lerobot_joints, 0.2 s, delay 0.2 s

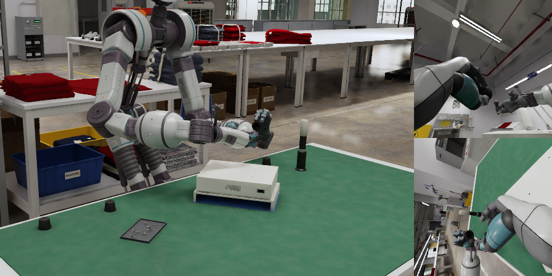R joints 45 43 -17 80 116 -69 36, 725 -274 220, -26 97 0, 85 23 -47, 56, tips 21 20 153, 33 96 154, 9 96 155. L joints 34 2 -14 81 136 -56 -93, 698 -95 205, 26 -97 0, -26 -6 -96, 24, tips 21 -37 153, 33 -81 154, 9 -82 154. Torso joints 500. Base. Camera 1620 -2029 715, -50 83 -26, 85 52 3
{"right_j1.pos": 45.1, "right_j2.pos": 43.5, "right_j3.pos": -17.4, "right_j4.pos": 80.0, "right_j5.pos": 116.2, "right_j6.pos": -68.9, "right_j7.pos": 35.9, "right_grip.pos": 47, "right_thumb_x.pos": 21.3, "right_thumb_y.pos": 19.7, "right_thumb_z.pos": 153.1, "right_index_x.pos": 33.4, "right_index_y.pos": 96.2, "right_index_z.pos": 154.4, "right_middle_x.pos": 9.2, "right_middle_y.pos": 96.0, "right_middle_z.pos": 154.5, "left_j1.pos": 34.2, "left_j2.pos": 1.7, "left_j3.pos": -13.9, "left_j4.pos": 81.3, "left_j5.pos": 135.7, "left_j6.pos": -55.7, "left_j7.pos": -93.0, "left_grip.pos": 20, "left_thumb_x.pos": 21.0, "left_thumb_y.pos": -36.8, "left_thumb_z.pos": 153.0, "left_index_x.pos": 33.3, "left_index_y.pos": -80.6, "left_index_z.pos": 154.3, "left_middle_x.pos": 8.5, "left_middle_y.pos": -82.3, "left_middle_z.pos": 153.7, "t1.pos": 499.7, "forward.pos": 0.0, "left.pos": 0.0, "turn_left.pos": 0.0}

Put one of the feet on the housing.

{"right_j1.pos": 44.0, "right_j2.pos": 40.3, "right_j3.pos": -21.6, "right_j4.pos": 87.3, "right_j5.pos": 111.8, "right_j6.pos": -60.9, "right_j7.pos": 41.2, "right_grip.pos": 47, "right_thumb_x.pos": 21.7, "right_thumb_y.pos": 20.2, "right_thumb_z.pos": 152.9, "right_index_x.pos": 33.4, "right_index_y.pos": 96.4, "right_index_z.pos": 154.4, "right_middle_x.pos": 9.1, "right_middle_y.pos": 96.2, "right_middle_z.pos": 154.6, "left_j1.pos": 34.2, "left_j2.pos": 1.8, "left_j3.pos": -14.0, "left_j4.pos": 81.4, "left_j5.pos": 135.7, "left_j6.pos": -55.6, "left_j7.pos": -93.0, "left_grip.pos": 8, "left_thumb_x.pos": 21.5, "left_thumb_y.pos": -49.0, "left_thumb_z.pos": 150.0, "left_index_x.pos": 32.6, "left_index_y.pos": -75.3, "left_index_z.pos": 152.4, "left_middle_x.pos": 9.5, "left_middle_y.pos": -76.3, "left_middle_z.pos": 151.7, "t1.pos": 499.4, "forward.pos": 0.1, "left.pos": 0.1, "turn_left.pos": 0.0}
